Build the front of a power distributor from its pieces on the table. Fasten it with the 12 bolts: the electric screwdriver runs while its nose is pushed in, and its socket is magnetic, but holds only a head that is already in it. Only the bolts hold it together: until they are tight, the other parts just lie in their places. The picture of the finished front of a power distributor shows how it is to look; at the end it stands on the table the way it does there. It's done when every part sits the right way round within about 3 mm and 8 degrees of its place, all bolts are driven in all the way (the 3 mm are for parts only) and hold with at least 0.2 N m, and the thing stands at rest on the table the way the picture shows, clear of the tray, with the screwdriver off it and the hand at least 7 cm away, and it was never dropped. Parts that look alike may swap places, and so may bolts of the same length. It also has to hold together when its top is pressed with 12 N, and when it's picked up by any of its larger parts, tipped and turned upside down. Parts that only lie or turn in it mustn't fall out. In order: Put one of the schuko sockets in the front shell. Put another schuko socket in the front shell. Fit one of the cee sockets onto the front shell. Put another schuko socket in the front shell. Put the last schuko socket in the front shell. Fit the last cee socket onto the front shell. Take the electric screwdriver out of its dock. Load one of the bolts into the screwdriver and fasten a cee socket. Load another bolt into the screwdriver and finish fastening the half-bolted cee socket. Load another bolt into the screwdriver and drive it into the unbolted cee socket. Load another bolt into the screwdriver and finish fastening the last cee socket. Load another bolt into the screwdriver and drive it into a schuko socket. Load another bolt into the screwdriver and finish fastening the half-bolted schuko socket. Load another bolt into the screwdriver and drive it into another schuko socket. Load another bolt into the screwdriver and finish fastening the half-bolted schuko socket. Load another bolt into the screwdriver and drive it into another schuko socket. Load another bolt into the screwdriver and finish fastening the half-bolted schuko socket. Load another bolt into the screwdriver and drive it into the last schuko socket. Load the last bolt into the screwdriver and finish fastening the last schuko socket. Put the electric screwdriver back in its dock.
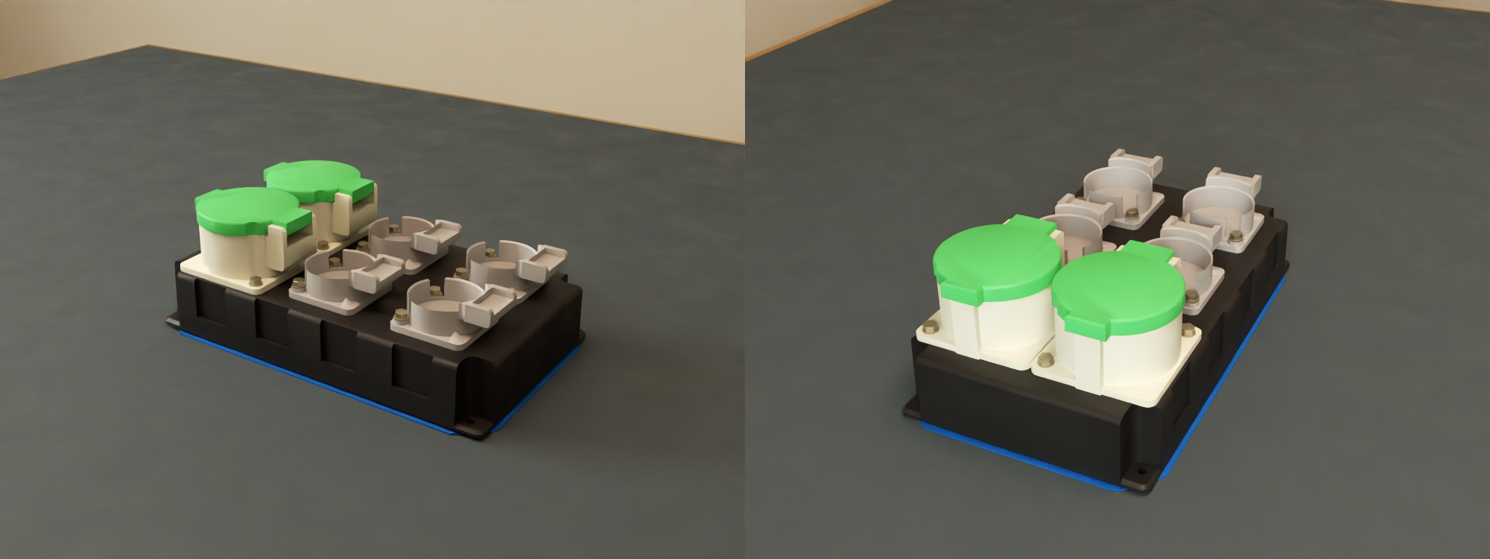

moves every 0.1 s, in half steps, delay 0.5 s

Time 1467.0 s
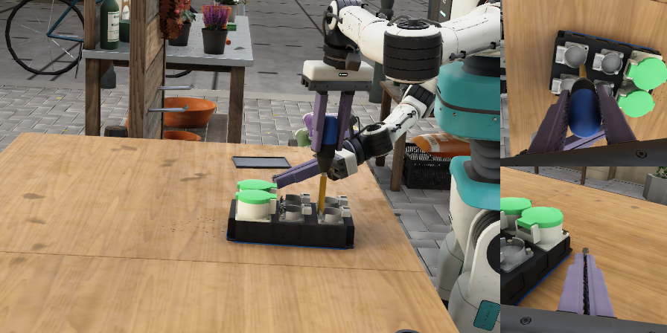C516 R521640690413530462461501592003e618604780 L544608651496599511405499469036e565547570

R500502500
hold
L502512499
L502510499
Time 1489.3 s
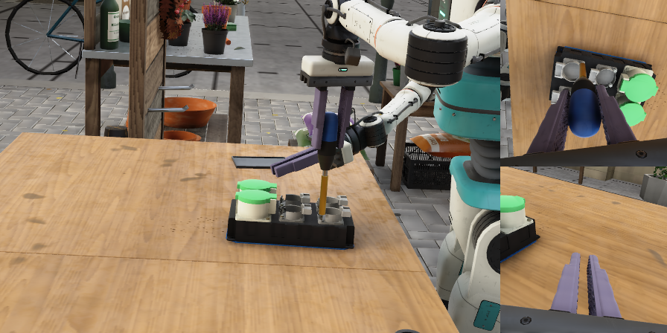C516 R522639713413531462460500592011e624594795 L544604641497599511405500469036e573546563

L502500499
L502508499
L502512499
L504512498
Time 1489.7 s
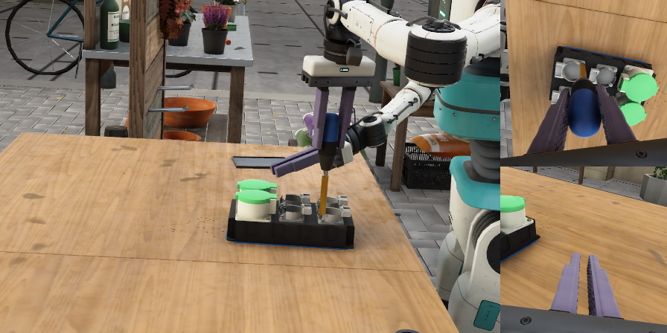C516 R522639713413531462460500592011e624594795 L544605641497599511405500469036e573547563

L504512498
L504510498
hold
hold
R500500500
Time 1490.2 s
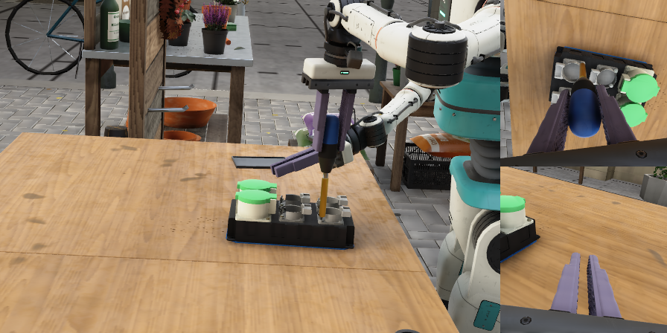C516 R522639713413531462460500592011e624594795 L544606641496599512405500469036e573547563

L504508498
L504510498
hold
L502510499
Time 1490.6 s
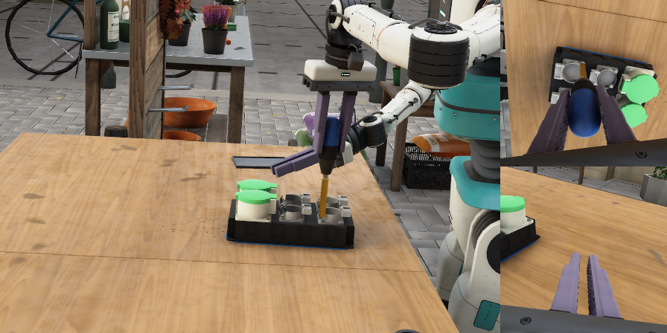C516 R522639713413531462460500592011e624594795 L544607641496599512405499469036e574547562

hold
L504510498
hold
L504510498
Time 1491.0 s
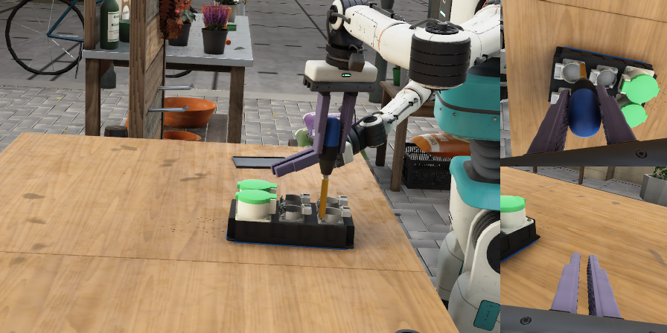C516 R522639713413531462460500592011e625594795 L544607641495599512405499469036e574547562

L504512498
hold
hold
L502510499
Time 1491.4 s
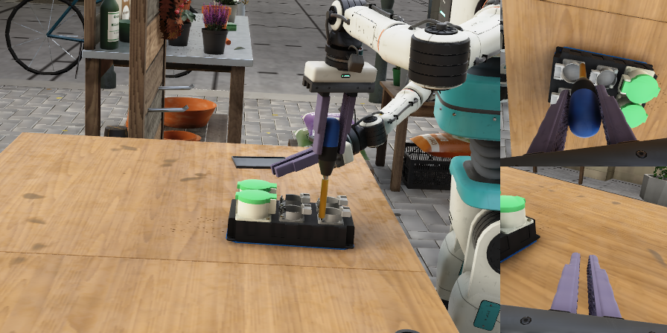C516 R522639713413531462460500592011e625594795 L544607641495599512405499469036e574547562

L502512499
hold
hold
hold
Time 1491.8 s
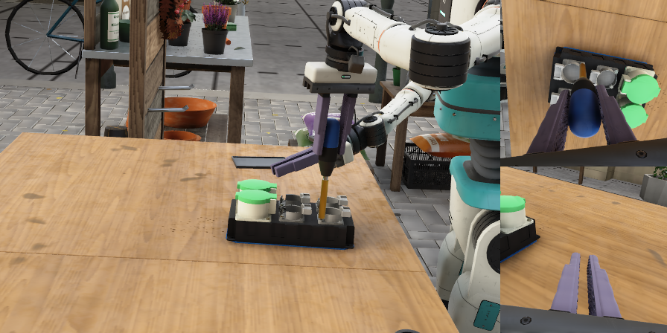C516 R522639713413531462460500592011e625594795 L544608641495599512405499469036e574548562

L504510498
hold
L504510498
L504512498
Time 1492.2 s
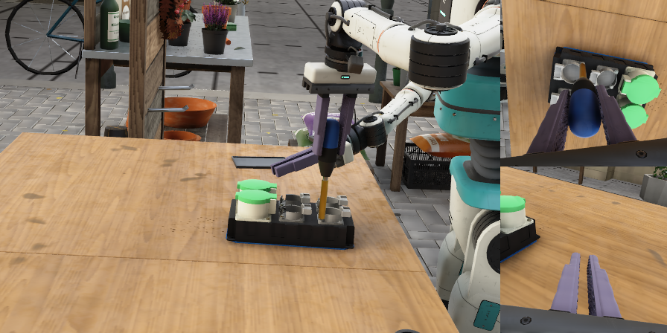C516 R522639713413531462460500592011e625594795 L544608641496599512405499469036e574548562

hold
hold
L504512498
hold
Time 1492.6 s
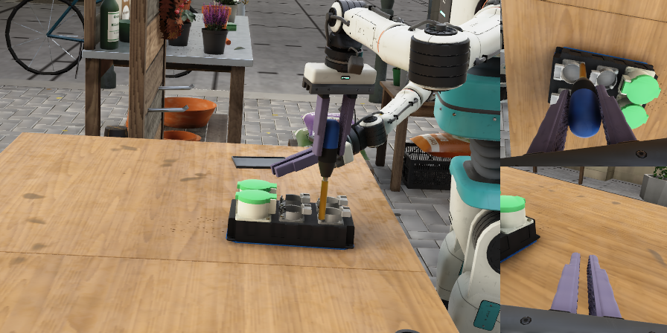C516 R522639713413531462460500592011e625594795 L544608641496599512405500469036e574548562

hold
L504512498
hold
hold
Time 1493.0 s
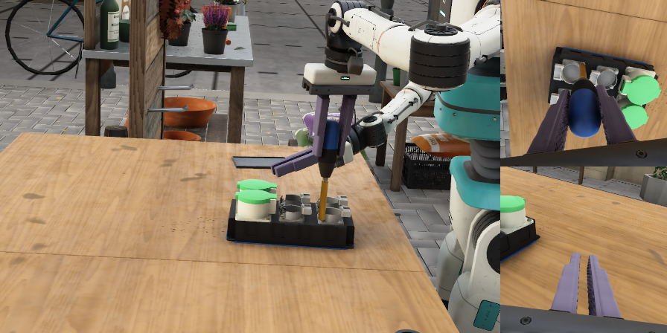C516 R522639713413531462460500592011e625594795 L544608641496599512405499469036e574548562

hold
hold
hold
hold
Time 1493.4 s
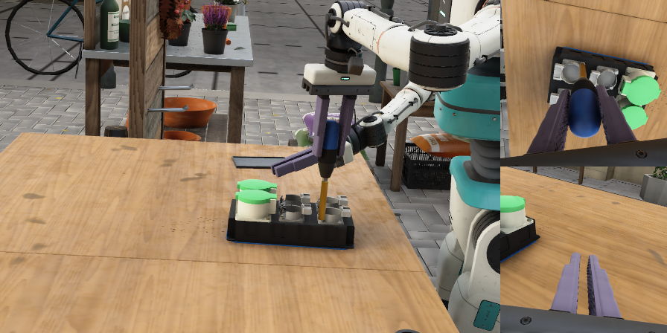C516 R522639713413531462460500592011e625594795 L544608641495599512405499469036e574548562

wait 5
L504508498
L504504498
L502496499
L502490499499500498500
L502484499
L502476499500500500500
L502478499
L500486500
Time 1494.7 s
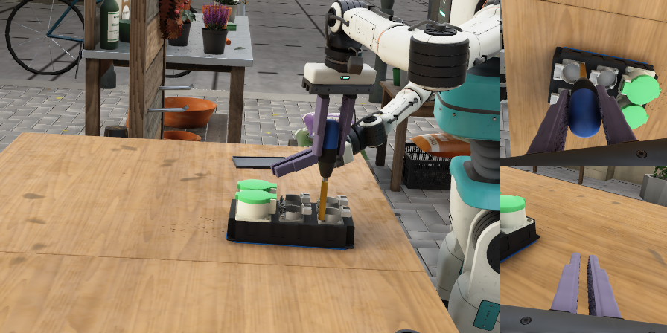C516 R522639713413531462460500592011e625594795 L544608641496599512405499469036e574548562

hold
hold
hold
hold
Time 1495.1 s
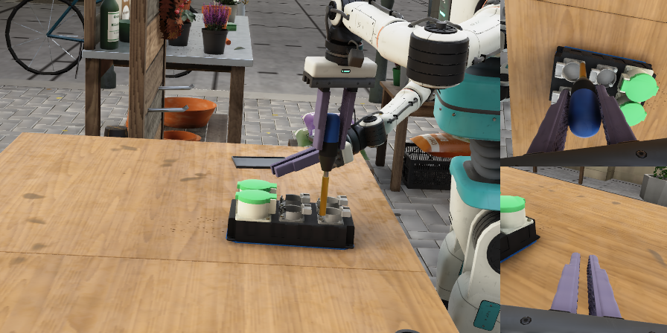C516 R522639713413531462460500592011e624594795 L544604641496599512405500469036e573547562

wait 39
L500492500
L500482500
L499466503
L496446511
L495434521
L492432529
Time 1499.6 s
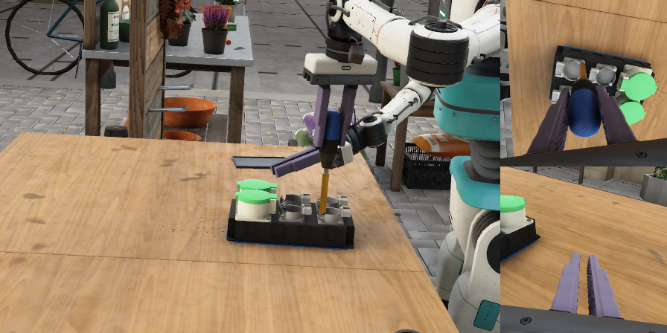C516 R522639713413531462460500592011e625594795 L544603641496599512405500469036e573546563

L493442530
L495460525
L496478515
L498490505
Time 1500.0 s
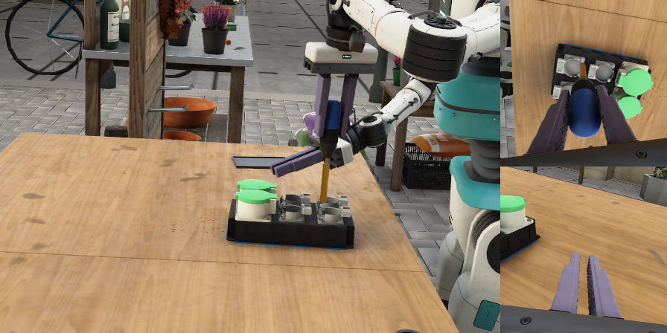C516 R522639713413531462460500592011e625594795 L544597642496599512405500469036e571544564

hold
hold
hold
hold
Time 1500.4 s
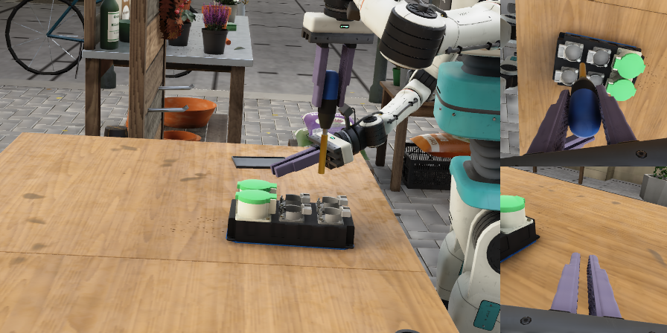C516 R522639713413531462460500592011e625594795 L542585648496599512405500469036e564540570

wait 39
L499496498
L501494488
L502488472500498500500
L506480450500494500500
L507474429500492500500
L510474412500492500500
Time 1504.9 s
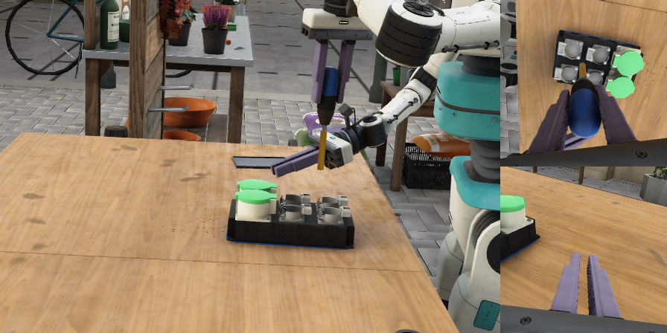C516 R522639713413531462460500592011e625594795 L542584648496599512405500469036e563540571

L511476405498492501500
L512478403497490499500
L512480403499490498500
L512484403499490498500
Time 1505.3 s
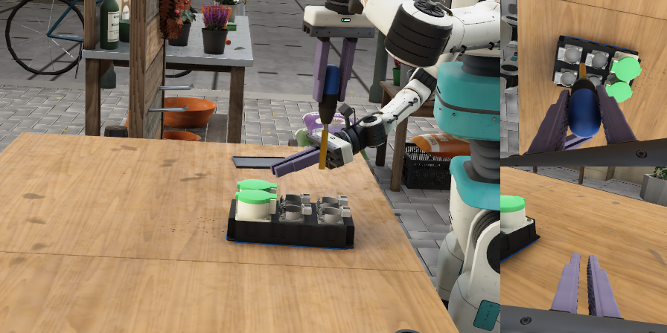C516 R522639713413531462460500592011e625594795 L542581642496599512405500467036e568539566

L512488403498490501500
L512488403498492501500
L510488403500492500500
L510492403499490498500
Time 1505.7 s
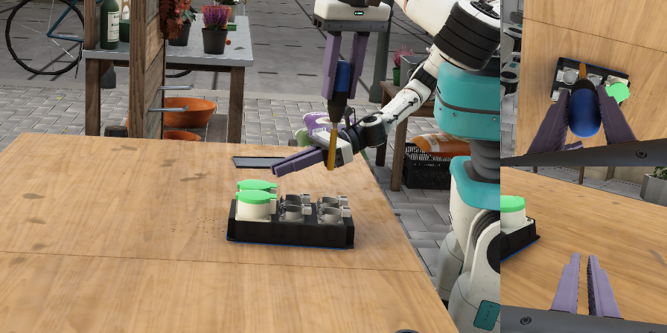C516 R522639713413531462460500592011e625594795 L545576622494599511408499461036e585537555

L510496403497490499500e560498495
L510498403498490501500
L510498403498490501500
L509498402498490501500e538498501
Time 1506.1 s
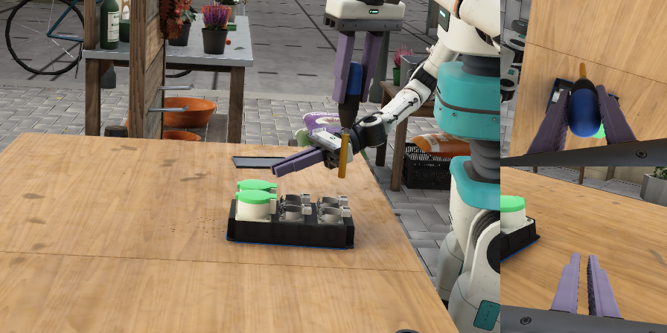C516 R522639713413531462460500592011e625594795 L547574601494599511411500455036e605535548

L509498402498490501500
L510500403499490498500
L511502405499490498500
L511504405498490501500
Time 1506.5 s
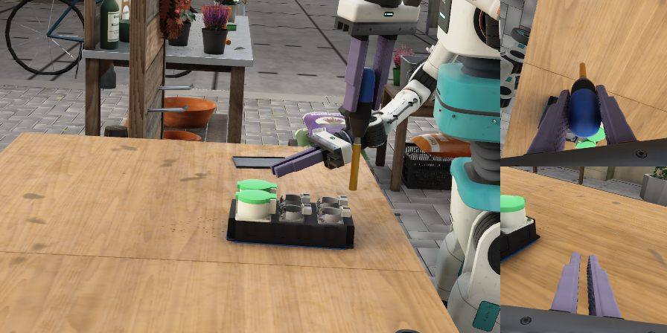C516 R522639713413531462460500592011e624595795 L549573580494599511414500449036e619534546

L509506406498490501500
L509508406498490501500
L508512404497492499500e493504499
L509514402497492499500
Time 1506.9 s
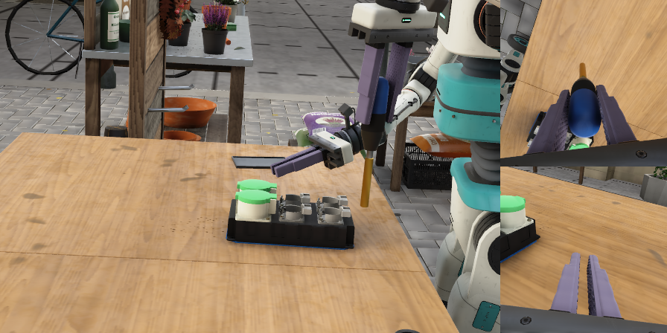C516 R522639713413531462460500592011e624595795 L552573558493599510418500442036e627533547

L508514403498490501500
L508518404498490501500
L509520406497490499500
L508524404497490499500
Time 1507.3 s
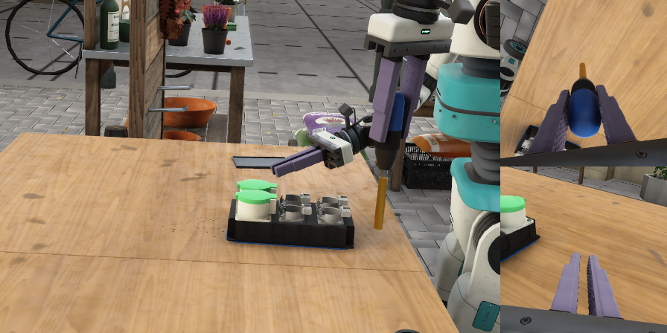C516 R522639713413531462460500592011e624595795 L554575537492599510423500437036e629532547

L508530409498492501500
L507536428498494501500
L503534447497494499500
L501526470
